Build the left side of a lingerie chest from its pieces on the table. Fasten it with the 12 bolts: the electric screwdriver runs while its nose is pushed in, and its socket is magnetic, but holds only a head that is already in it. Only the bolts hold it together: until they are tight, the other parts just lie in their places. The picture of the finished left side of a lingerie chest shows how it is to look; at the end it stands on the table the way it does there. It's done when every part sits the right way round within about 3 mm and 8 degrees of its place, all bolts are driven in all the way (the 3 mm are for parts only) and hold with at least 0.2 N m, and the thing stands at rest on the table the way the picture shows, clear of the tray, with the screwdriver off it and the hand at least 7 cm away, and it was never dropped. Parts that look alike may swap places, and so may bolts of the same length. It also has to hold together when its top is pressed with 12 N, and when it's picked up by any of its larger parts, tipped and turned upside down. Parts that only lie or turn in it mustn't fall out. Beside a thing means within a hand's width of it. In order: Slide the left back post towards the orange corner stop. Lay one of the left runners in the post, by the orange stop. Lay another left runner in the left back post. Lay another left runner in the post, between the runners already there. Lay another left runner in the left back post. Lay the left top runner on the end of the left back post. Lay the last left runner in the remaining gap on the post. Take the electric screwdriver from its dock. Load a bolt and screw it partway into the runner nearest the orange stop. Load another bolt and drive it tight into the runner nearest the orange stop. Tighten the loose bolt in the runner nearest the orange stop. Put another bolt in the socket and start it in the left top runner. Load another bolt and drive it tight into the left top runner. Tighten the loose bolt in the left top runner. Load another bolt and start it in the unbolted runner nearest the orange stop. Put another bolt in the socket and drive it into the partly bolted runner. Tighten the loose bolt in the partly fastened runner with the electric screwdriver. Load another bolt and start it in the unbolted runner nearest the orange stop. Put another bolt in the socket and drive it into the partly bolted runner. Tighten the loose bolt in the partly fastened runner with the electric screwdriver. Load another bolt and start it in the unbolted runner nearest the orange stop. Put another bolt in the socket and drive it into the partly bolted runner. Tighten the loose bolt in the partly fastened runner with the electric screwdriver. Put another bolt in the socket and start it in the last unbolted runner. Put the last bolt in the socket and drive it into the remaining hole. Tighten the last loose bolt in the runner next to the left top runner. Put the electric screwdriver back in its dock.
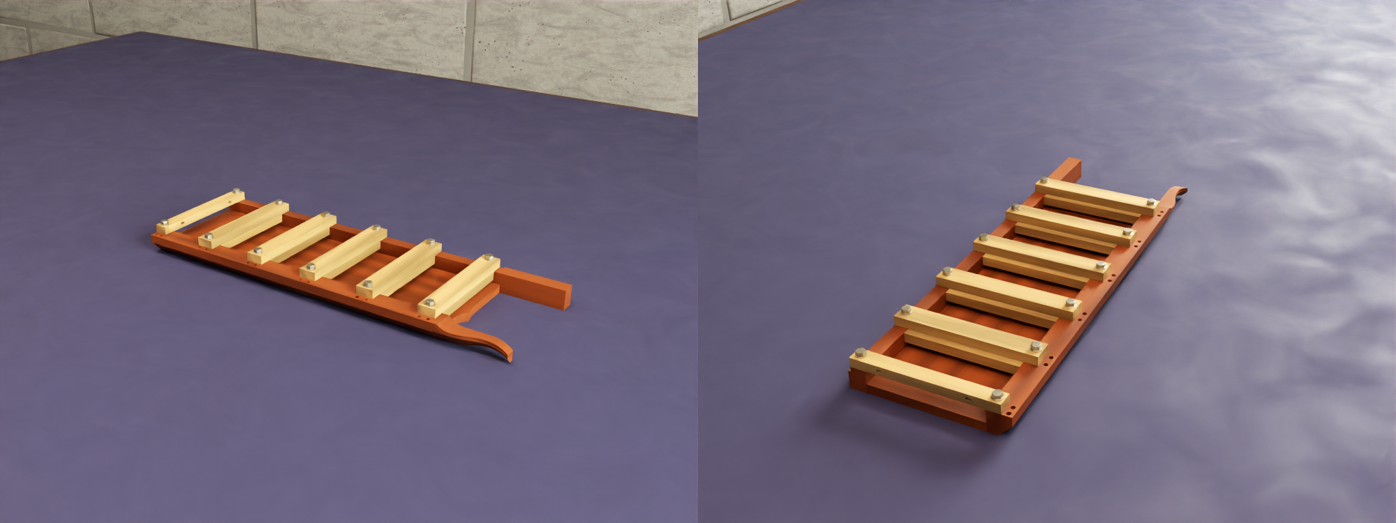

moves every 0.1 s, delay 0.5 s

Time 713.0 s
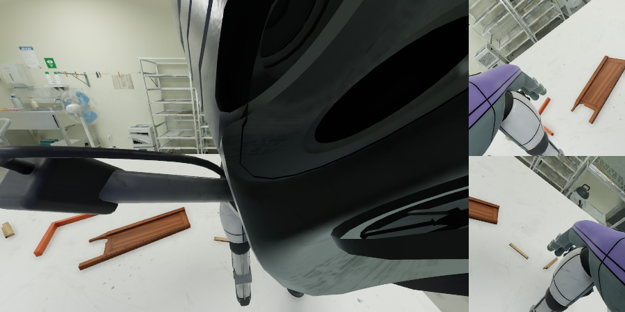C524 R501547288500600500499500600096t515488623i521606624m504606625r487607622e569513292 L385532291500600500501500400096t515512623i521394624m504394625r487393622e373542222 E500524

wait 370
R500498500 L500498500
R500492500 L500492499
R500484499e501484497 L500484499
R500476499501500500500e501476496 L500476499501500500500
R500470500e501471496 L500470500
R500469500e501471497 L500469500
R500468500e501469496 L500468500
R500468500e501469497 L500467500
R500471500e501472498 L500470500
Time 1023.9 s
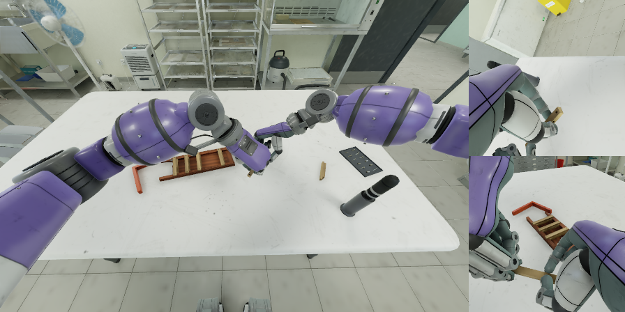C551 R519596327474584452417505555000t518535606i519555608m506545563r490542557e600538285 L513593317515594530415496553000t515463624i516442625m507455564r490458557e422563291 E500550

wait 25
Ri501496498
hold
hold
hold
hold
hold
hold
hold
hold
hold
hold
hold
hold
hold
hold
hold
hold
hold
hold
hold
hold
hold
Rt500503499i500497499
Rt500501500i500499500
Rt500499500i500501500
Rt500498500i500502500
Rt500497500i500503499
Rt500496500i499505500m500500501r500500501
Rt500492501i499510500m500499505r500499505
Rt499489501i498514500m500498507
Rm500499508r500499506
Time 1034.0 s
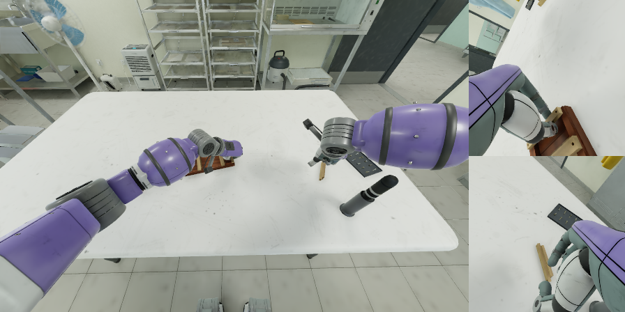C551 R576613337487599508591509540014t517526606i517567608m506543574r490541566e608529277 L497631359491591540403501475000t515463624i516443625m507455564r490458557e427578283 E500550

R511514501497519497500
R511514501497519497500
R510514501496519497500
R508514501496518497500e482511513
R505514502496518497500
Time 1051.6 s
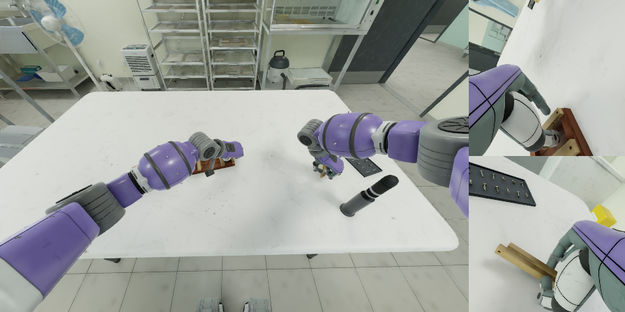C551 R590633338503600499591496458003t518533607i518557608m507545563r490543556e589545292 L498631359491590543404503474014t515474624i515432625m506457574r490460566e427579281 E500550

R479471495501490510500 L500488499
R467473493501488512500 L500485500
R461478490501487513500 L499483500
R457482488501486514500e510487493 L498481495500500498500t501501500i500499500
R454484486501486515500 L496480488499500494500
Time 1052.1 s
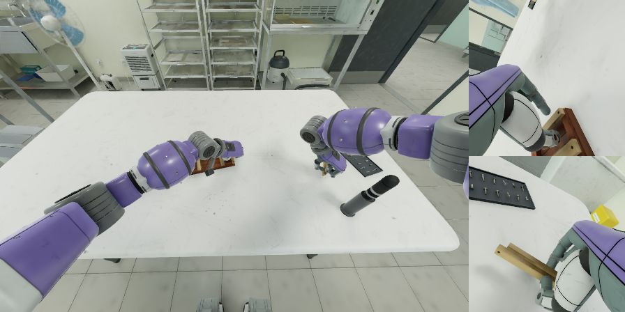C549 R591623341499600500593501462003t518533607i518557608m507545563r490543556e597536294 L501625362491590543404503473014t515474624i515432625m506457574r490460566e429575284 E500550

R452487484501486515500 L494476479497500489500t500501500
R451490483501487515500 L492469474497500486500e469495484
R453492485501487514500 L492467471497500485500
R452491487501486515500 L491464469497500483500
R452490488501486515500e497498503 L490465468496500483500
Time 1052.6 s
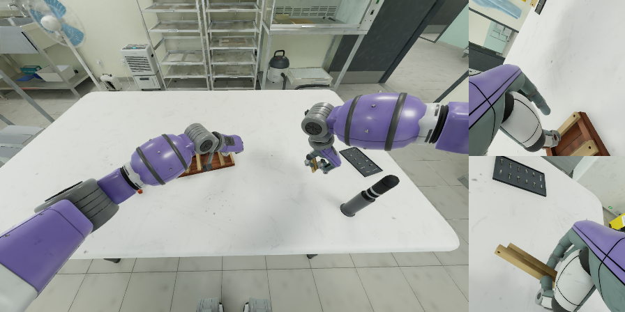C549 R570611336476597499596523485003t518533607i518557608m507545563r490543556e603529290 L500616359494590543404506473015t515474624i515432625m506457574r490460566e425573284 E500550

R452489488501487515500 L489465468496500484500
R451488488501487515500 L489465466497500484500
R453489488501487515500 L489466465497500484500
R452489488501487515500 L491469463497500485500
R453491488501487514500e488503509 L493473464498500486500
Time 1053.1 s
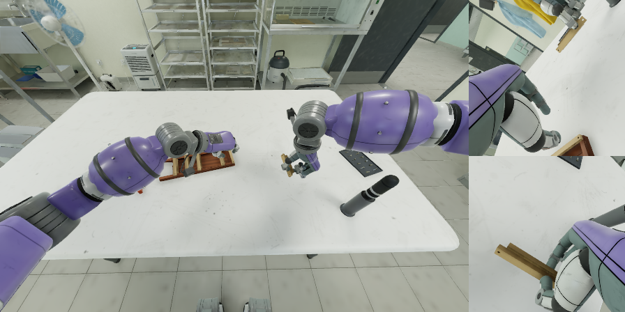C551 R542610325453588493588547508003t518533607i518557608m507545563r490543556e600532286 L494603341519590538409530473015t515475624i515432625m506457574r490460566e406575271 E500550

R457492489501489512500 L498485470499500487500
R465492492501491510500 L504499479499500488500
R474493493501494508500 L509508489499500492500
R481494495500495506500 L510511498499500495500
R488496496 L507509502
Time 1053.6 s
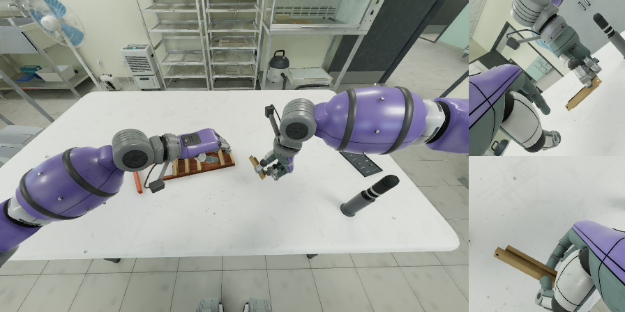C551 R516604318436574481569567528003t518533607i518557608m507545563r490543556e595534289 L490586323542584535420552470015t515475624i515432625m506457574r490460566e391569256 E500550

R495498499500499501500
L501501500
R500500500
hold
hold
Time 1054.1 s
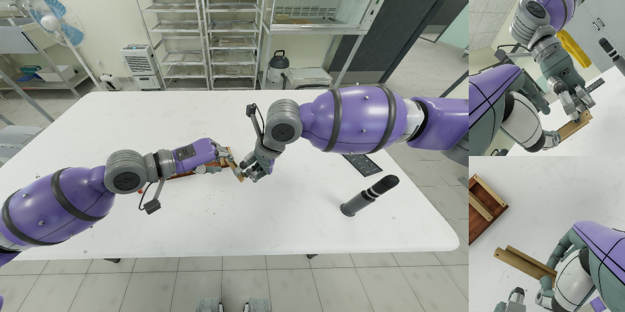C551 R502600314430566474557574536003t518533607i518557608m507545563r490543556e591535292 L493588317552578534427562470015t515475624i515432625m506457574r490460566e391572251 E500550

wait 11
L500502501
L503507504498497499500
L506512507497495498500
L508516509497495498500
L508516509
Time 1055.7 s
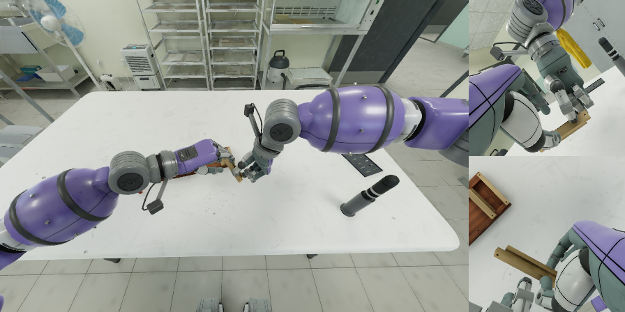C551 R502600314429566474557574536003t518533607i518557608m507545563r490543556e591535292 L494588317552578534427561470015t515475624i515432625m506457574r490460566e391572251 E500550

L508512506499499500500
L506507503
L503504501
hold
L500500500
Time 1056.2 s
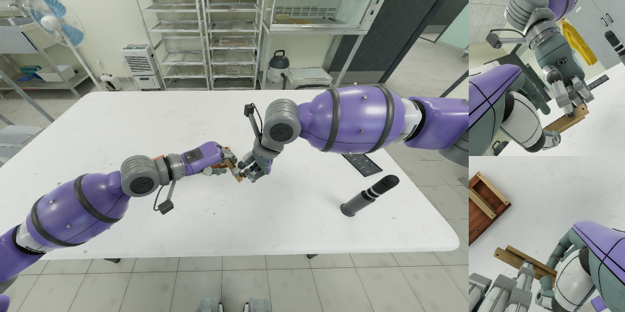C551 R502600314429566474557574536003t518533607i518557608m507545563r490543556e591535292 L496594321552578534430562463015t515475624i515432625m506457574r490460566e396578251 E500550

hold
hold
hold
hold
hold
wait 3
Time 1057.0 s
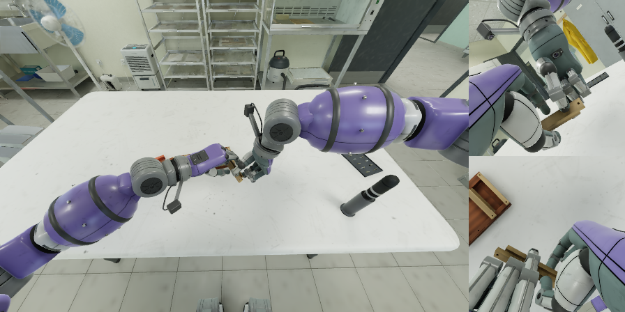C551 R502600314429566474557574536003t518533607i518557608m507545563r490543556e591535292 L498596321552579534430562463015t515475624i515432625m506457574r490460566e398580252 E500550

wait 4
L500500499500499500500
L501499498t500496500i500504500
Lt500495500i500505500
Lt500495500i500505500
Lt500495500i500505500
Lt500496500i500505500
Lt500495500i500506500
Lt500498499i500503499
Lt501493498i501507498m500500498r500500499
Lt501489496i502511496m500500497r500500497
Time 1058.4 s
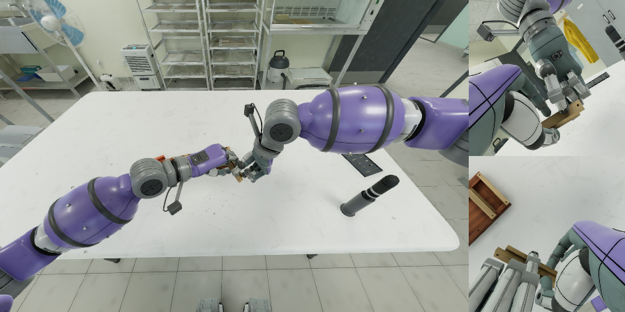C551 R502600314429566474557574536003t518533607i518557608m507545563r490543556e591535292 L498596321551579534431562462008t515470624i515436626m506457574r490460566e398581251 E500550

Lt501488496i502511496
Lt501487496i502512496m500500497r500500497
Lm500500497r500500497
Lm500500497
Lt501488497m500500497r500500497
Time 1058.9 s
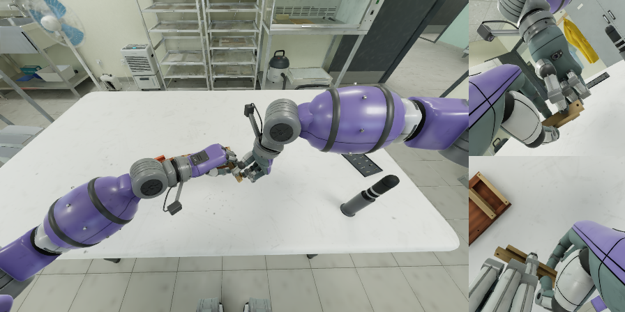C551 R502600314429566474557574536003t518533607i518557608m507545563r490543556e591535292 L498596321551579534431562462006t515469625i515439626m506456574r490460566e398581251 E500550

Lm500500497r500500497
Lm500500497
Lm500500497r500499498
Lm500500497r500499498
hold
Lm500499498r500499499
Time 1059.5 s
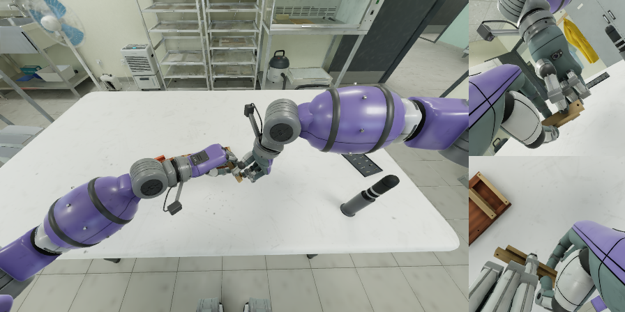C551 R502600314429566474556574536003t518533607i518557608m507545563r490543556e591535292 L498596321551579534431562462005t515468624i516440625m506456568r490460560e398581251 E500550

hold
Lr500498499
hold
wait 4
Rt501506497
hold
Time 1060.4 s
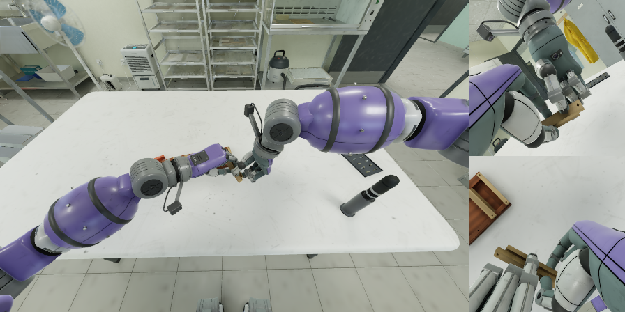C551 R502600314429566474557574536003t518533607i518557608m507545563r490543556e591535292 L498596321551579534431562462005t515468624i516440625m506455563r490457556e398581251 E500550

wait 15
Rt501503499i501496498
Rt500501500i500499500
Rt500499500i500501500
Rt500498500i500502500
Rt500497500i500502499
Rt500497501i500503500
Rt500493501i499508500m500499503r500499503
Rt499491499i498513500m500499506r500499505
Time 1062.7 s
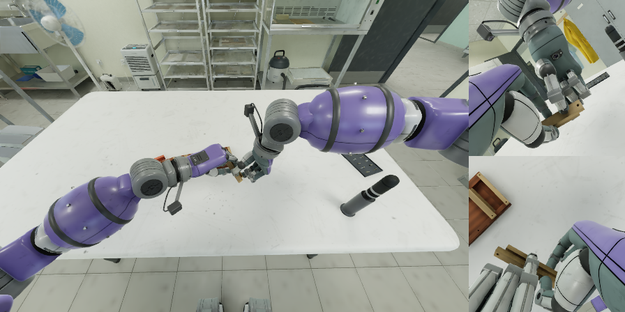C551 R502600314429566474556574536004t518533607i518558609m507545563r490543556e591535292 L498596321551579534431562462005t515468624i516440625m506455563r490457556e398581251 E500550

Rm500500507r500499505 Lt502488496
Ri499506499m500500506r500499505
Rm500500506r500499505
Rr500499504 Lt501488497
R502498501r500499503
R505494502
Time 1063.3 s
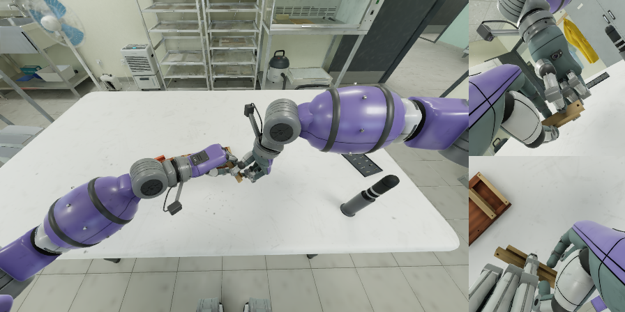C551 R502600314429566474557574536018t517523607i517569608m507544567r490542559e591535292 L498596321551579534431562462005t515468624i516440625m506455563r490457556e398581251 E500550

R510490504 L497497499500500501500
R514487504 L491489496500500503500
R516485505 L484487501499500506500
R515486505 L479496516498500510500
R514488505 L478508532496501514500
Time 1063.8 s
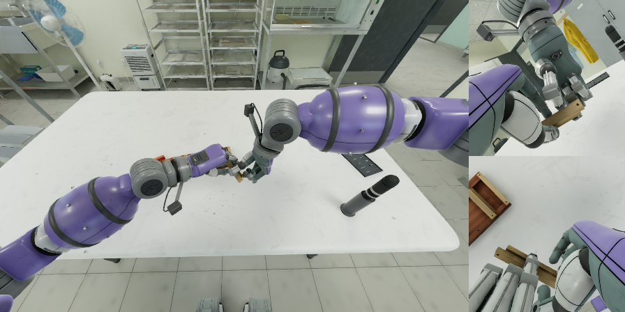C551 R503599314429566474557574536022t517521606i517572607m507544574r490540566e592535292 L498596321551579534431562462005t515468624i516439625m506455563r490457556e398581251 E500550

R511491504 L481519541495502515500
R509492503e506493496 L483524543495503515500
L483527542496504515500
R501498500 L483528541496505515500
L483528541495506515500
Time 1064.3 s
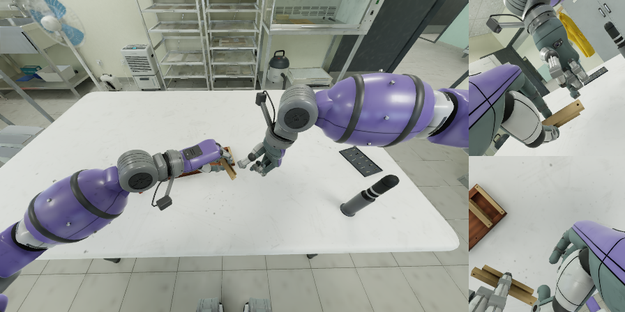C550 R510593317429566474557574536022t517521606i517572607m507544574r490540566e597532288 L491594324543584532425553461005t515468624i516439625m506455563r490457556e395574256 E500550

L485531538494506515500
L486533533495506515500
L488534525496506514500
L491532516496505512500
L495528510497504510500i502510497
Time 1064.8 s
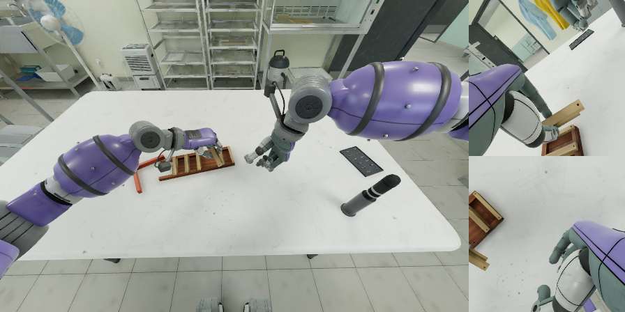C550 R511588316430566474556574536022t517521606i517572607m507544574r490540566e598528285 L480605344521595523411528464005t515468624i516439625m506455563r490457556e403570270 E500550

L497522505
L498516503
L498509500
hold
hold
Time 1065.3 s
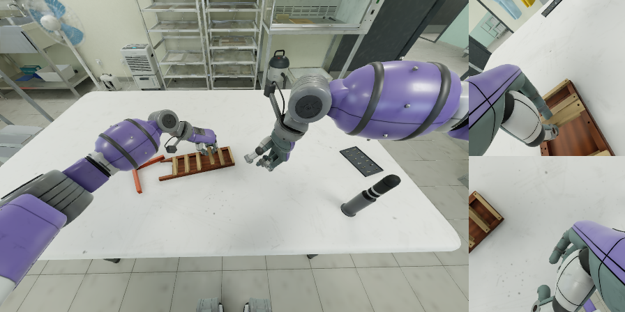C550 R511588316430566474557574536022t517521606i517572607m507544574r490540566e598528285 L473621356502599513404505471002t516466624i516442625m506455563r490457556e414569281 E500550

L500501500
hold
hold
hold
hold
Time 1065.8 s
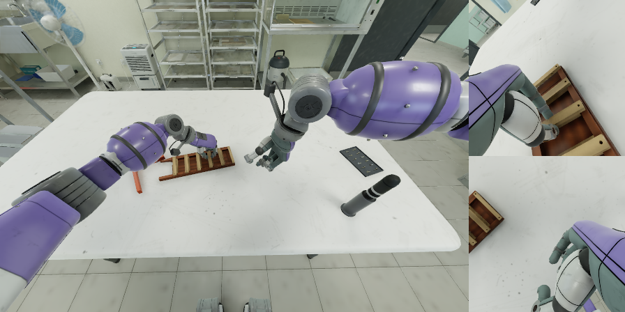C550 R511588316430566474556574536022t517521606i517572607m507544574r490540566e598528286 L472628358497599512404501473002t515466624i517442625m506455563r490457556e418570282 E500550

hold
hold
hold
hold
hold
Lt502490497
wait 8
L499499500501499498500
L498497499503499495500
L497495499504498493500
L497495499504498493500e491501490
L498496500503499495500
hold
hold
hold
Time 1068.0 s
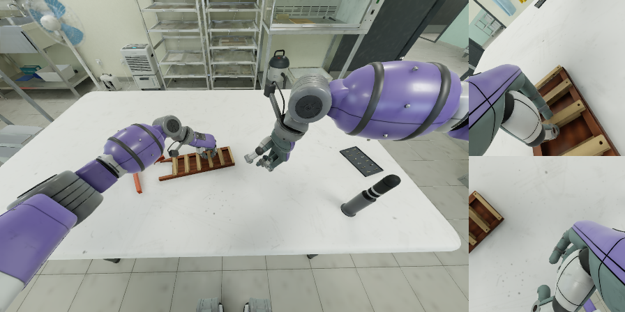C550 R511588316430566474556574536022t517521606i517572607m507544574r490540566e598528285 L471627357502599515404507472002t516466624i517442625m506455563r490457556e416572280 E500550

hold
hold
hold
hold
hold
hold
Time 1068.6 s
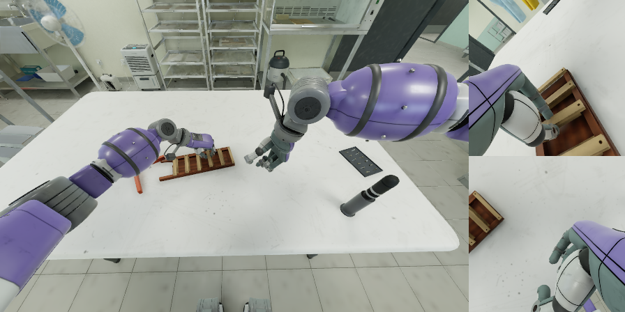C551 R513590318429566474557574536022t517521606i517572607m507544574r490540566e599529287 L472627359507598518405512471002t516466624i517442625m506455563r490457556e415573280 E500550

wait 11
L501501500
L501501501499502500500
L501502501498503500500
L500503501
L499504500
L499503498
L500502498498500500500
L500502500495500499500
L500503501493500498500
L499503501493500498500t499495498
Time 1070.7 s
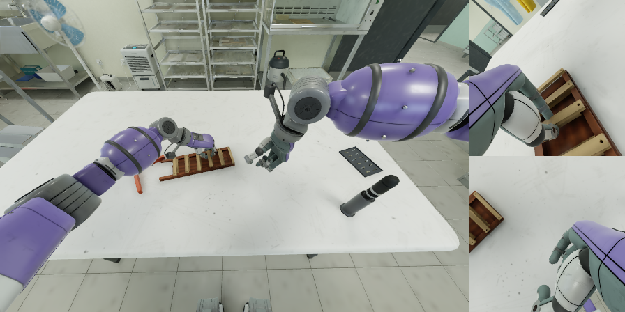C551 R513590318429566474557574536022t517521606i517572607m507544574r490540566e599529287 L473628360507598516404511474002t516466624i517442625m506455563r490457556e417573281 E500550

L499504501494500498500i500505498
L499505501496500499500
hold
L499505500
hold
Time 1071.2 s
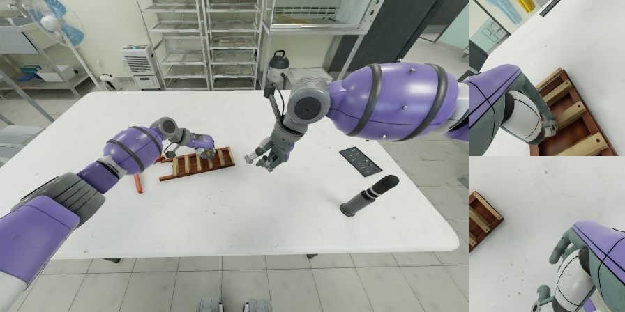C551 R513590318429566474557574536022t517521606i517572607m507544574r490540566e599529287 L473629359509599509404511473000t517460623i517447624m506455563r490457556e420572284 E500550

hold
hold
hold
hold
hold
hold
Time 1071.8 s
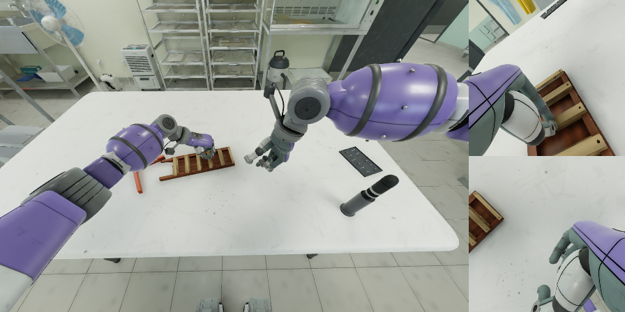C550 R513590318429566474557574536022t517521606i517572607m507544574r490540566e599529287 L473629359511599505405512473000t516460622i517447623m506455563r490457556e421572285 E500550

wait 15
L499504500
L500504500499499501500
L501503500
L501503501500499500500
L501504501
hold
hold
hold
hold
hold
hold
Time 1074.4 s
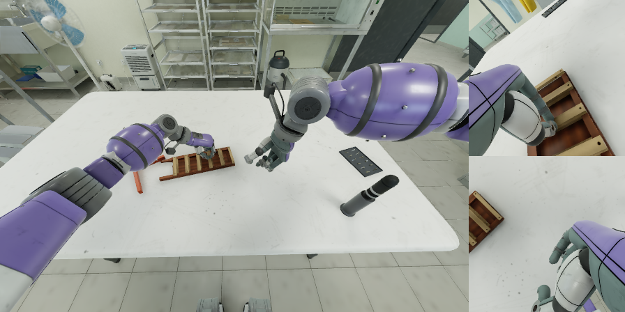C550 R513590318429566474557574536022t517521606i517572607m507544574r490540566e599529287 L473629359511599504405511471000t516461622i517448623m506455563r490457556e421572285 E500550

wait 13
L500504500
hold
L500503500
L500502500
L500502500500499500500
hold
L500502501
hold
hold
hold
hold
hold
hold
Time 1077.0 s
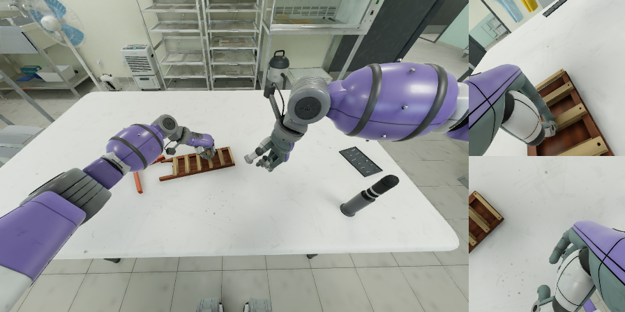C551 R513590318429566474557574536022t517521606i517572607m507544574r490540566e599529287 L473629359510599504405511470000t516461622i517448623m506455563r490457556e421572285 E500550

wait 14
L500502500t500499500i500499500m500500502r500501503
Lt499506501i499492501m500501507r500501505
L500501500t499510502i498488502m500500507r500503509
Lt498511502i498488502m500501505r500501506
Lt499511502i499494501m500500502r500501505
Lt499508501m500500502
Lt500504500m500500502r500501502
Li500497500m500500502
Lm500500502
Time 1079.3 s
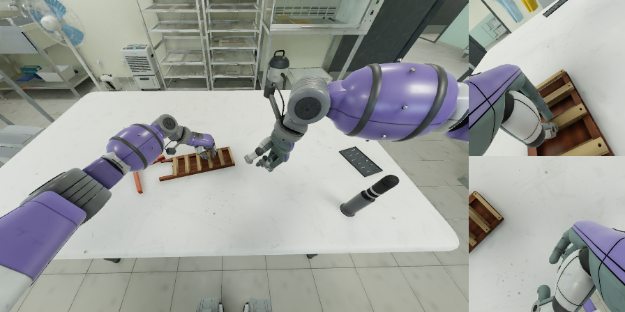C551 R513590318429566474557574536022t517521606i517572607m507544574r490540566e599529287 L473629359510599505405511470006t515468624i515437625m506456570r490459564e421572285 E500550

Lm500500502
hold
Lt500499500
hold
hold
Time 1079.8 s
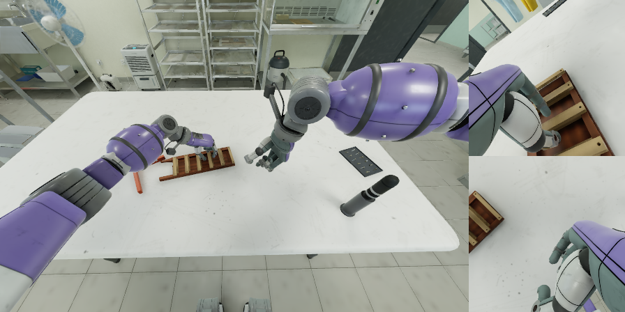C551 R513590318429566474557574536022t517521606i517572607m507544574r490540566e599529287 L473630359510599505405511470015t515475624i515433625m506456572r490460566e421572285 E500550

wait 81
L500498500
L500496500
L500493500
L500490500
L499486500
L499482500
L500479500
L500477500
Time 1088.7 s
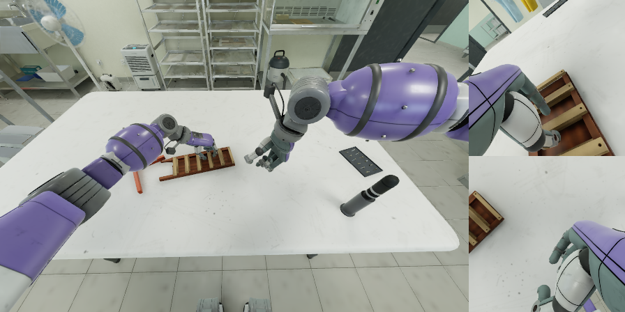C551 R513590318429566474557574536022t517521606i517572607m507544574r490540566e599529287 L473628359510599505405511470014t515474624i515432625m506456574r490460566e421572284 E500550

L500481500
hold
hold
L500500500
hold
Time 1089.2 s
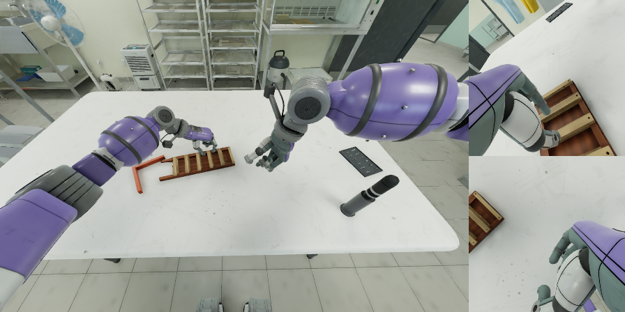C551 R513590318429566474557574536022t517521606i517572607m507544574r490540566e599529287 L473619359510599505405511470014t515474624i515432625m506456574r490460566e417569285 E500550

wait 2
B500498500
B500495500
B500491500
B500489500
B500486500
B500484500
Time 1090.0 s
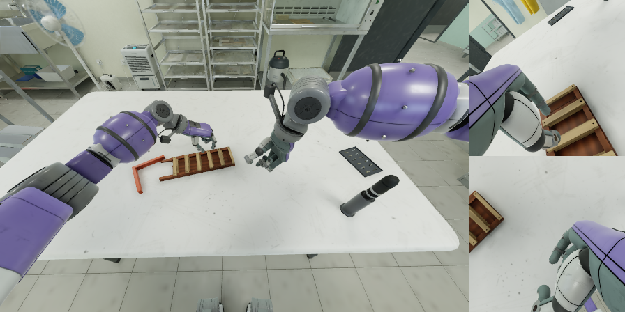C551 R513590318430566474557574536022t517521606i517572607m507544574r490540566e599529287 L473616359510599505405511470014t515474624i515432625m506456574r490460566e417568285 E500550

B500482501
B500480501
B500478501
B500475500
B501473500
